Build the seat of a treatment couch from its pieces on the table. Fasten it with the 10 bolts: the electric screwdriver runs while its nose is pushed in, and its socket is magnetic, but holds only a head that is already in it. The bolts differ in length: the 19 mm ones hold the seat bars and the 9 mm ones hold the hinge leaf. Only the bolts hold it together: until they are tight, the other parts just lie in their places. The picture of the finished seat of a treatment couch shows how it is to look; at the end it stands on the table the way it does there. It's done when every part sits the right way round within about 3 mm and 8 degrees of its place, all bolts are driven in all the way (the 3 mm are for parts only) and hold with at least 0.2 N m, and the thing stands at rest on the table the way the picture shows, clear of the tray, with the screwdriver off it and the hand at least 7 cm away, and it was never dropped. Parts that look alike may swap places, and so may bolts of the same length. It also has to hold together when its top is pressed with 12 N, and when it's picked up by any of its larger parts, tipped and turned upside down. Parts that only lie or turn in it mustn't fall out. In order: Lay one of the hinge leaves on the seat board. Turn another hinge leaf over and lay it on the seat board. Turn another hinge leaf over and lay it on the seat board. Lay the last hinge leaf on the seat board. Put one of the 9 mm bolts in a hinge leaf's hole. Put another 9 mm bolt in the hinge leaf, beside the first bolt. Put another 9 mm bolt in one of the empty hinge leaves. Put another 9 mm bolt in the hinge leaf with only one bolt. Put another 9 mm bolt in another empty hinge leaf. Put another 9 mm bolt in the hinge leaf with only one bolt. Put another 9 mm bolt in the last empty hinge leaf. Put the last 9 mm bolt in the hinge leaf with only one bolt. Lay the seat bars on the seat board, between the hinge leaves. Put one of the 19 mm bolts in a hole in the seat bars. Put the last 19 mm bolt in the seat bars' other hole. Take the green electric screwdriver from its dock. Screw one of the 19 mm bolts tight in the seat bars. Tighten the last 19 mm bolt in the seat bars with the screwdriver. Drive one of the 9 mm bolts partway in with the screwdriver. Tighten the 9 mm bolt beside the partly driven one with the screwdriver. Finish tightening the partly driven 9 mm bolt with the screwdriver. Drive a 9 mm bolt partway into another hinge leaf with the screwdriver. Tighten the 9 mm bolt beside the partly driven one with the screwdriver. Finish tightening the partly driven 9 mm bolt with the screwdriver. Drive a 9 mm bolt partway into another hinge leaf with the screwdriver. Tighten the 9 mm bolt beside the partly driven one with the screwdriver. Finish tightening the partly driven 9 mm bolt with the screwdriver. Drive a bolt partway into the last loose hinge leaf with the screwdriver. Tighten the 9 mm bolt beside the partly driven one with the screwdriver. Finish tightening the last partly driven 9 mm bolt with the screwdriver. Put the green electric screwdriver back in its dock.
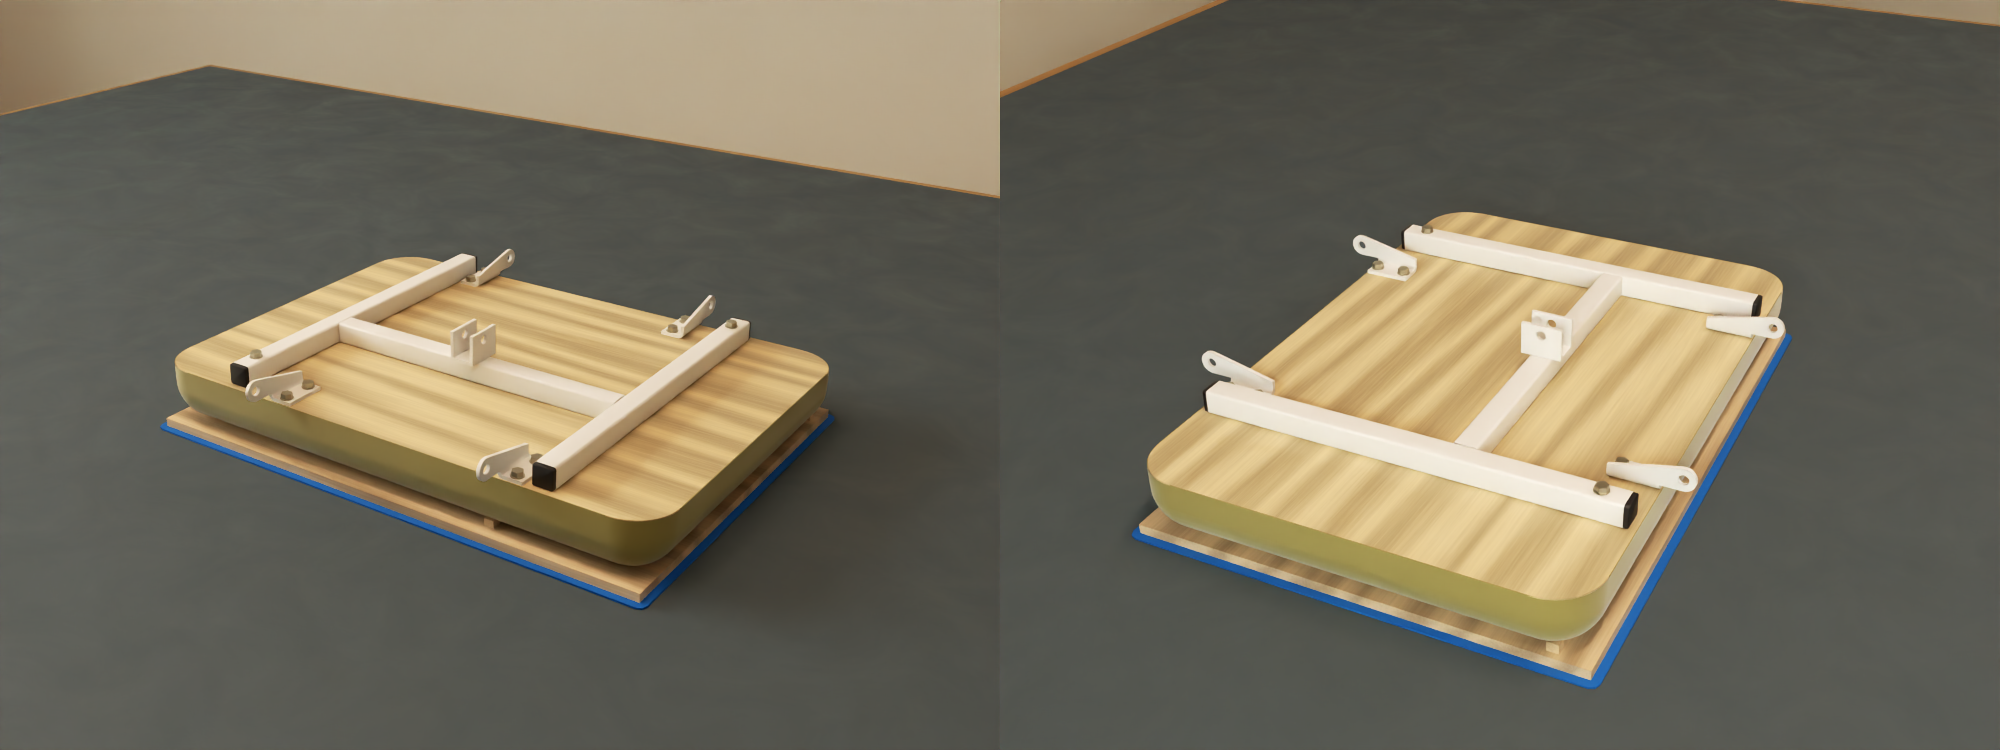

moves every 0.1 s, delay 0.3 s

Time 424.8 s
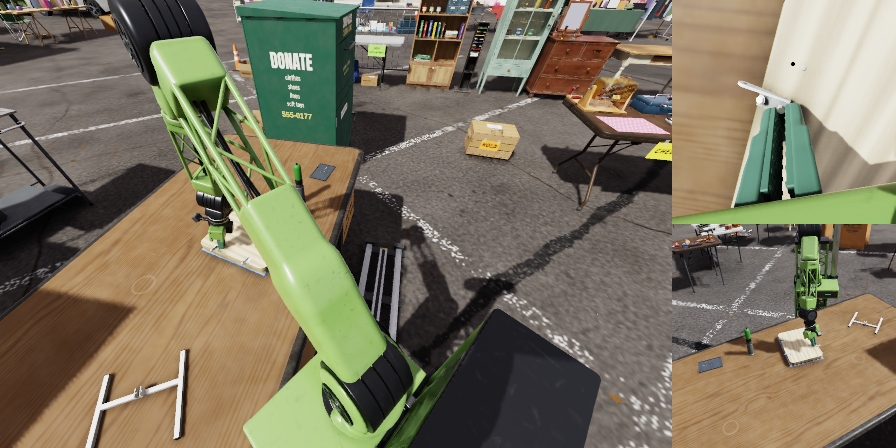C545 R389691409478597493487504599006e429521383

R500501500
R500502500
R500502500
R500502500
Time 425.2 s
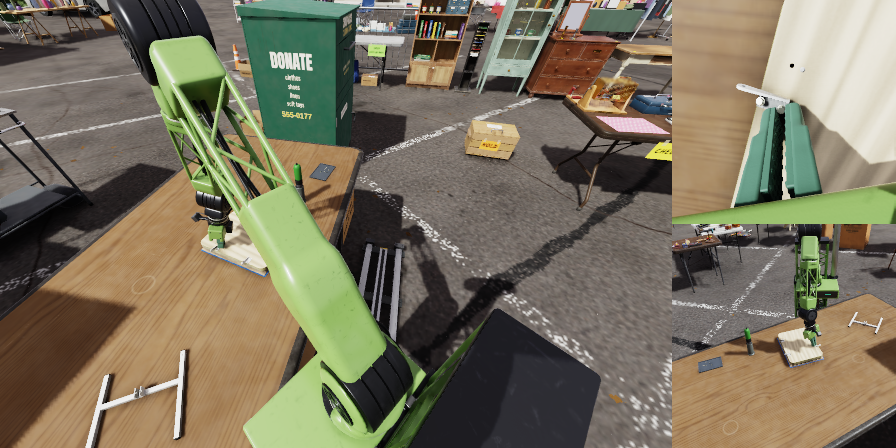C545 R389691409478597493487504599006e429521383

hold
hold
hold
hold
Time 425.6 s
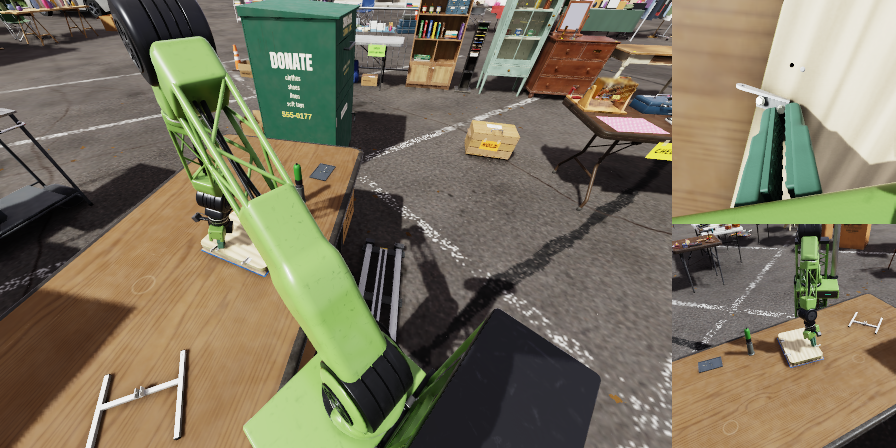C545 R389692409478597493487504599006e429521383

hold
R500502500500500499514
R500502500500500499504
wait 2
R500501500
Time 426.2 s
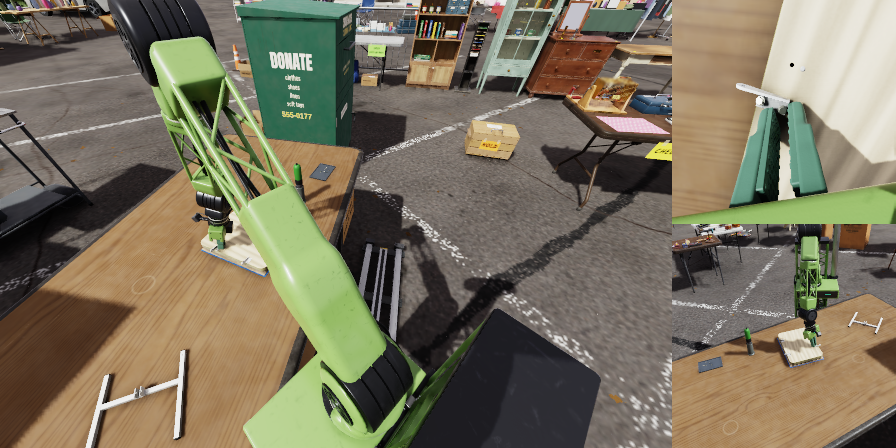C545 R389692409479597493487504599010e428521383

R500499500
R500497500
R500493500
R500489500500500500526
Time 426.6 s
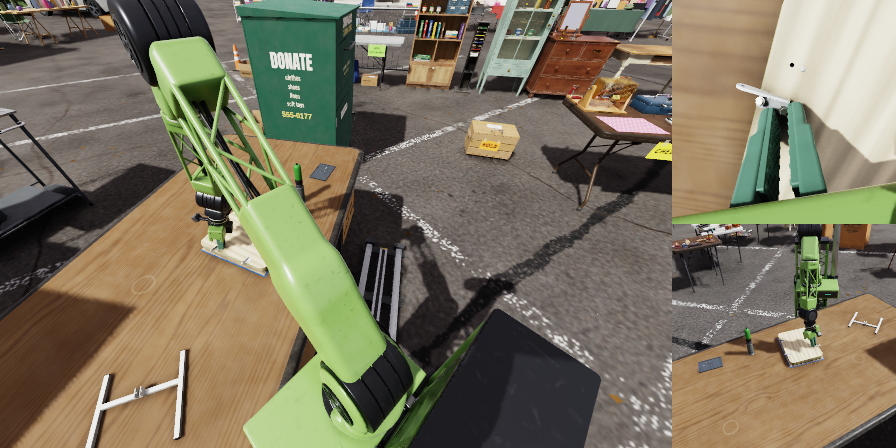C545 R389692409479598493487504599010e428521383

R500487500
R500487500
R500491500
R500495500
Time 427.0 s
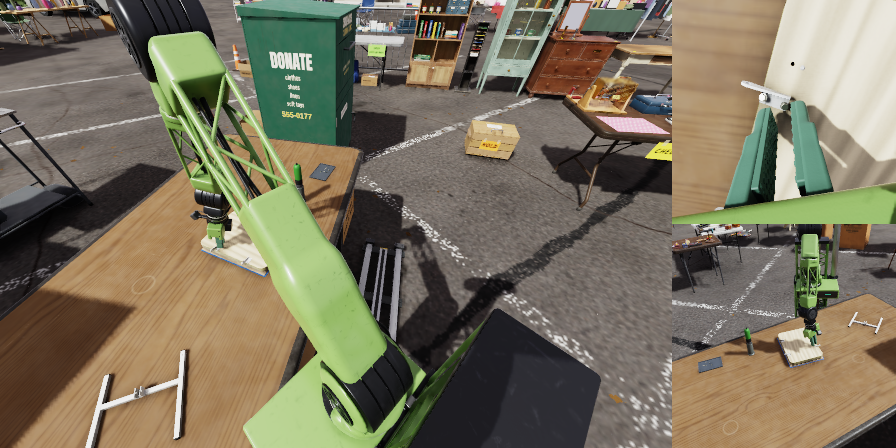C545 R389688409479598493487504599029e430518381

hold
hold
hold
hold
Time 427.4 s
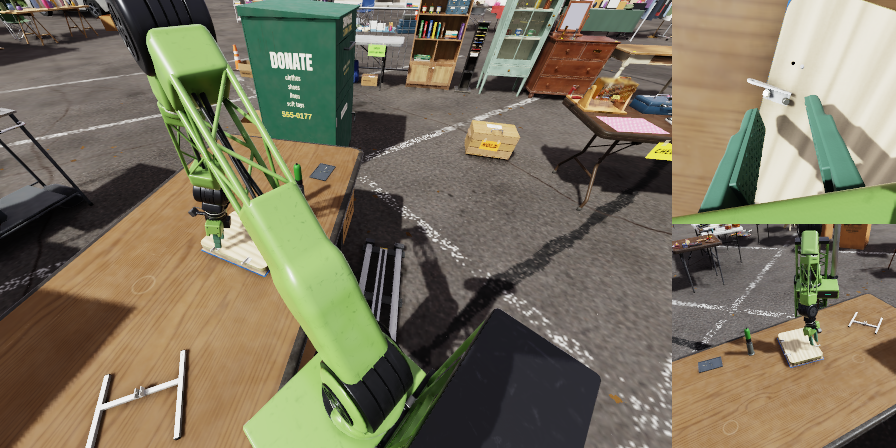C545 R389685409479598493487504599036e432516380

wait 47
R500499500
R499497500499501498500
R499495500498502497500
R499494501498504495500
R499492502497505493500
R498491502496506491500
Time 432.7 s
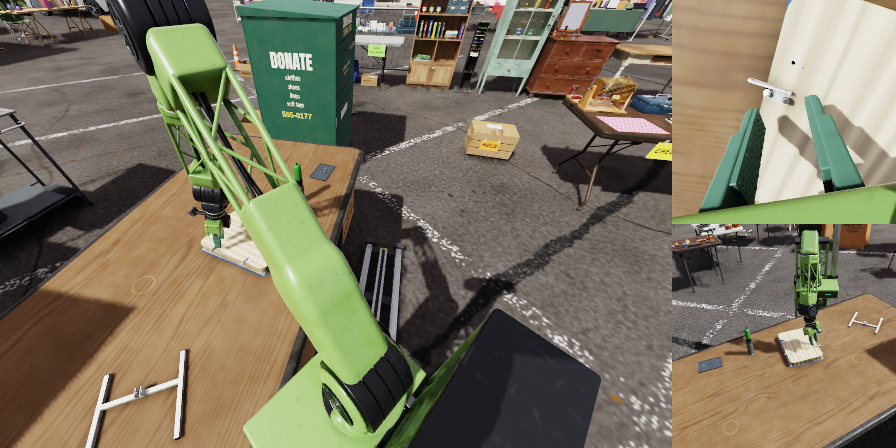C545 R389684409481598492488505599036e432516379

R499489502494508489500
R499486503493510486500
R499484503492512483500
R498481503491514480500
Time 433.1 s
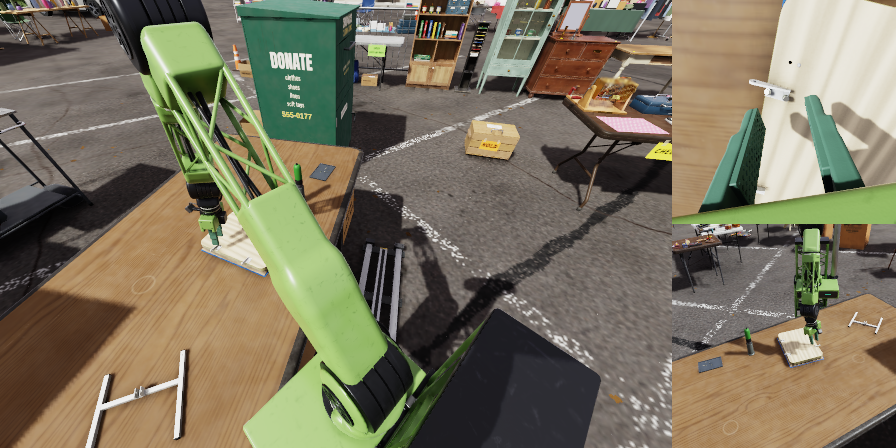C545 R389681410491599489497511599036e430515377

R497479503490516477500
R496477503489517476500
R495475503488517475500
R494473502488518475500
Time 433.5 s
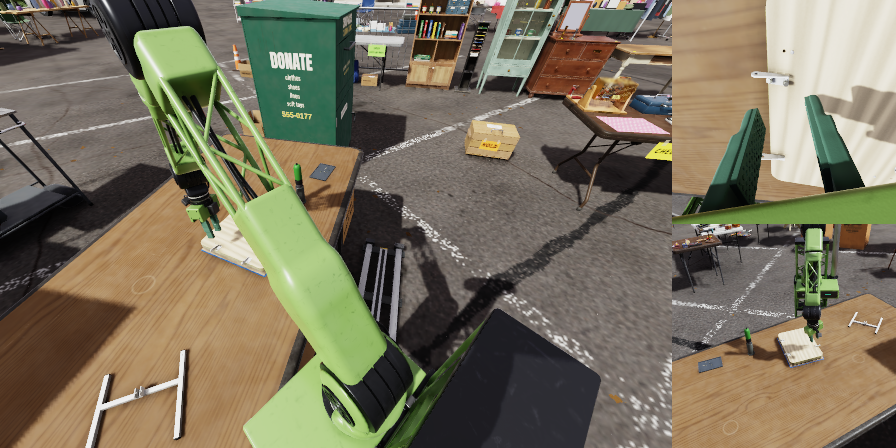C545 R388674411510597478517520597036e427517377

R493472502488518474500
R493471502487519474500
R492471502486519474500
R491471502487518475500
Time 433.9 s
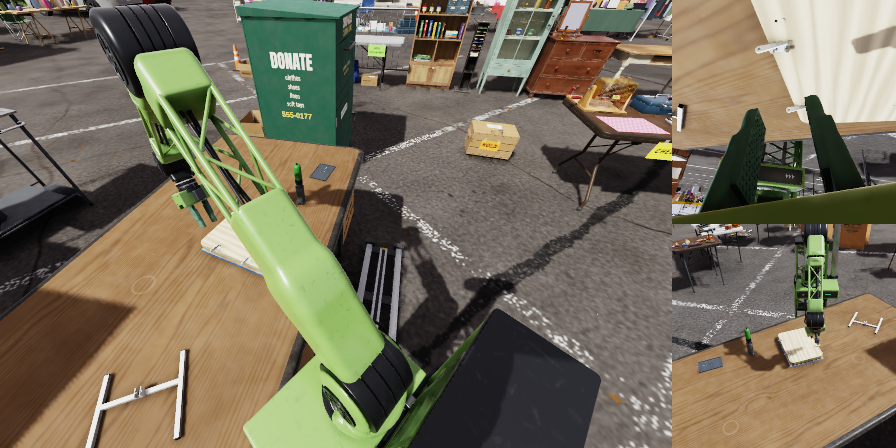C545 R386661413537581455552521583036e419530383

R491474502488516478500
R492479502490513482500
R495486501492509487500
R496492500495505493500
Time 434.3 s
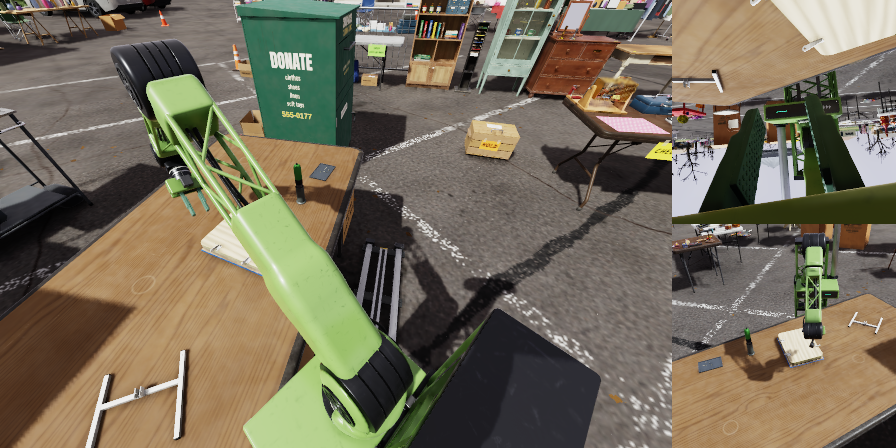C545 R383649414548556432578509562036e414543392

R498497500498503498500
hold
hold
R500501499499500500500
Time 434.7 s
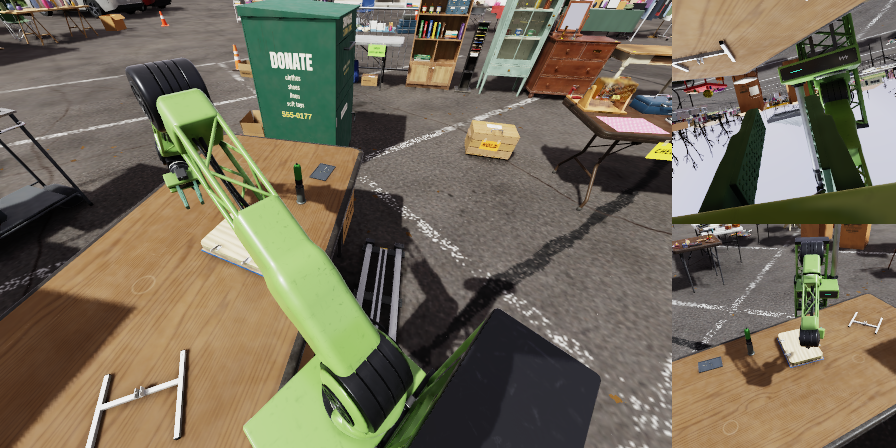C545 R381643415548542423585500552036e413548395

hold
R500500500
hold
B502497497
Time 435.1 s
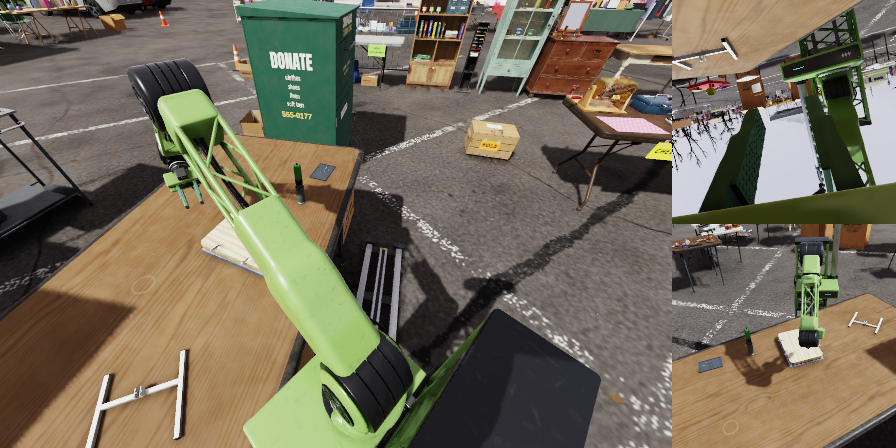C545 R381643414547541422586501552036e413548396

B506490490
B512480480
B519471471
B525464463
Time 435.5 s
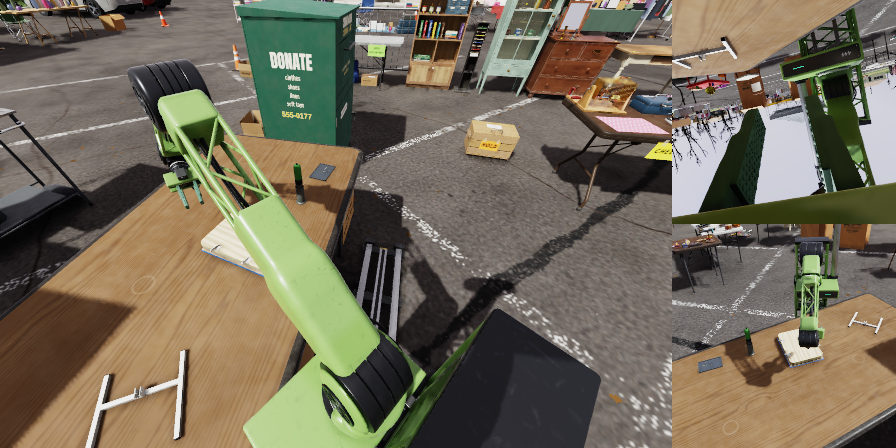C545 R381643414547541422586501552036e414548397

B531458457
B536453451
B540450447
B544450445
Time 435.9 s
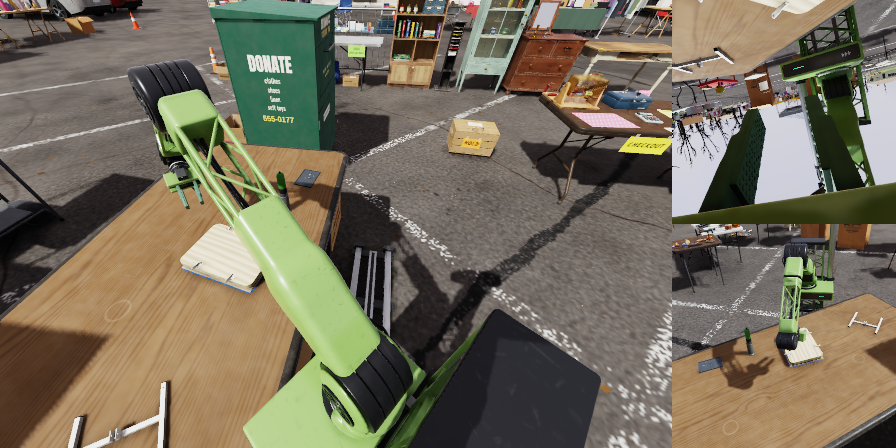C545 R381643414547541422586501552036e416548401

B547451444
B548454445
B547459447
B544464452
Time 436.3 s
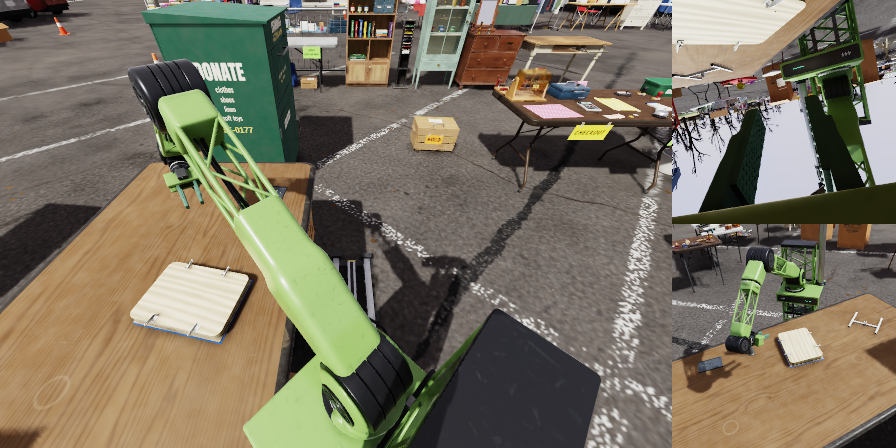C545 R381643414547541422586501552036e416548402

B540470458
B535476465
B527483473
B518489482
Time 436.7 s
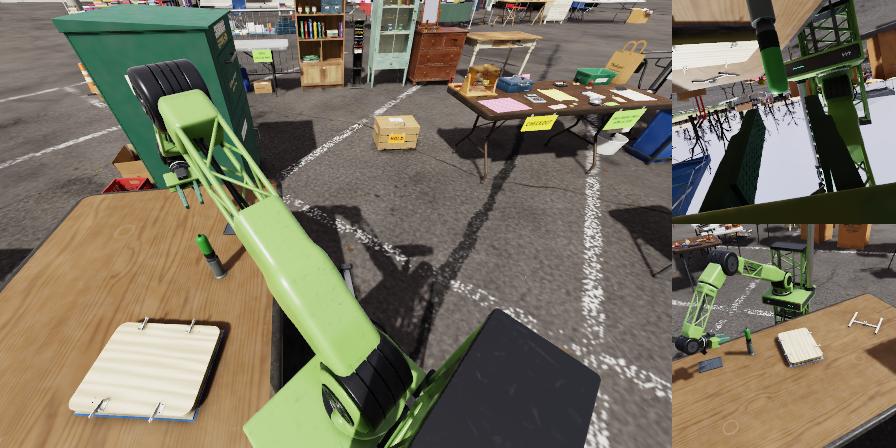C545 R381643414547541422586501551036e414548400

B508495491
hold
hold
hold
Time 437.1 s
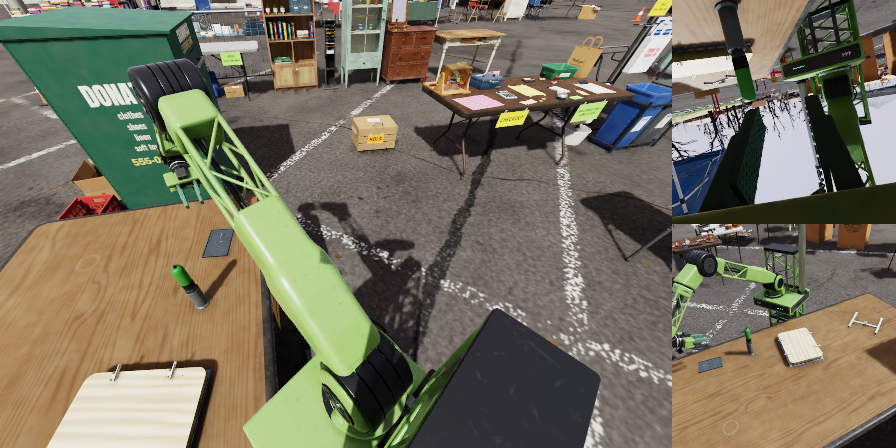C545 R381643414547541422586501552036e413548396

hold
hold
hold
hold
